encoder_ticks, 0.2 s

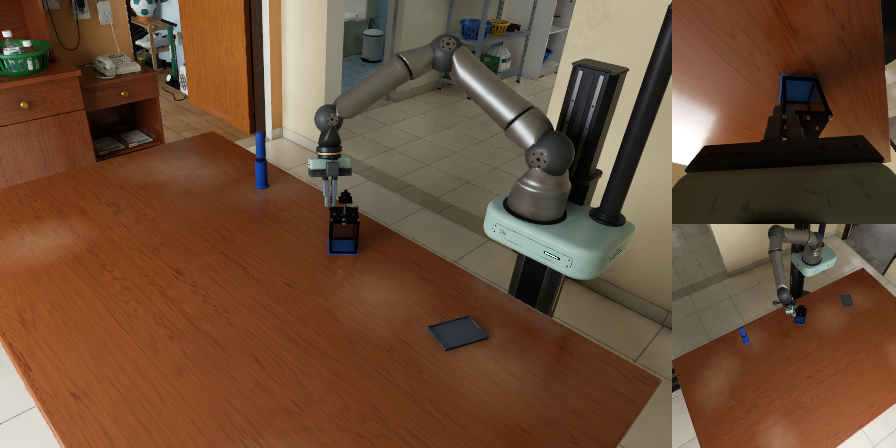R joints 90 58 57 92 -32 58 -88, 411 -403 116, 19 27 -94, -85 53 -2, 6. Torso joints 508. Base. Camera 1306 523 848, -60 -60 -53, -73 69 4
3077,2712,2694,3091,1683,2703,1051,6,508,0,0,2048

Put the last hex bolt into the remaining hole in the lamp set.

3076,2712,2692,3091,1682,2703,1052,0,508,0,0,2048
